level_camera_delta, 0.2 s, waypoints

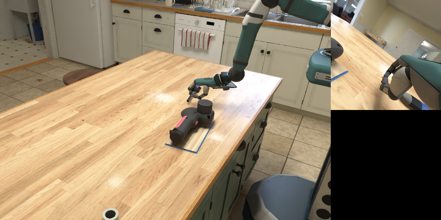R 164 609 1273, -42 91 -2, -86 -40 32, 0, tips 18 40 106, 19 52 108, 7 45 62. Base. Camera 653, 2 47 88, 100 -4 0

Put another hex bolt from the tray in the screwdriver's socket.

R474526490500498502500t500503498i501495497m500500501
